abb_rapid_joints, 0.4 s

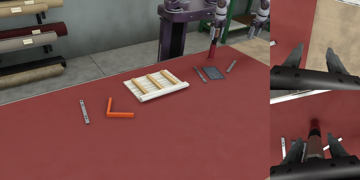R joints -25 20 25 112 1 23 25, 362 -50 928, 0 1 -100, 1 100 1, 62. L joints 9 34 21 97 -2 36 -7, 424 252 902, -14 0 -99, 0 100 0, 60. Torso joints 728. Base. Camera 1394 -1252 1543, -71 40 -58, 49 87 1
T_ROB_R: MoveAbsJ [-24.7,20.1,25.2,111.7,0.5,22.8,24.6], vmax, fine, tool0;
T_ROB_R: g_MoveTo 62.3;
T_ROB_L: MoveAbsJ [9.1,33.8,21.2,96.8,-1.8,35.8,-7.4], vmax, fine, tool0;
T_ROB_L: g_MoveTo 60.3;
Set_torso [728.2];
Set_base [0.0,0.0,0.0];

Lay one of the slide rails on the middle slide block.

T_ROB_R: MoveAbsJ [-24.6,13.1,20.9,113.6,0.3,32.1,24.8], vmax, fine, tool0;
T_ROB_L: MoveAbsJ [9.2,33.7,21.2,96.9,-1.8,35.8,-7.4], vmax, fine, tool0;
Set_base [0.0,0.2,0.0];
